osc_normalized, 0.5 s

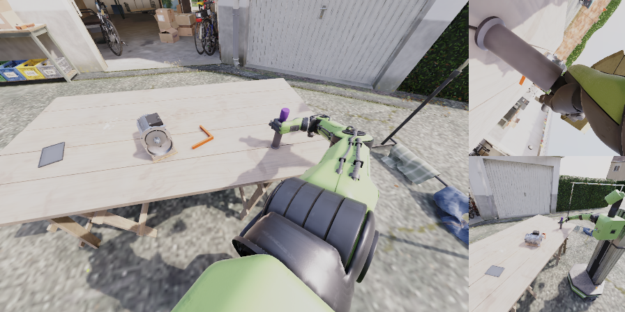R 387 -659 130, 98 -19 -8, 18 98 -13, 0, tips 27 64 118, 18 51 120, 6 38 70, -9 35 63. Base. Head -48 50. Camera 102 -58 613, 43 -48 -77, -74 -67 0

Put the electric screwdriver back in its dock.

[-0.001, -0.004, -0.007, 0.001, 0.000, -0.012, 1.00, 0.000, 0.000, 0.000, 0.000, 0.000, 0.000, 0.000, 0.000, 0.000, 0.000, 0.000, 0.000, 0.000, 0.000, 0.000, 0.000, 0.000]
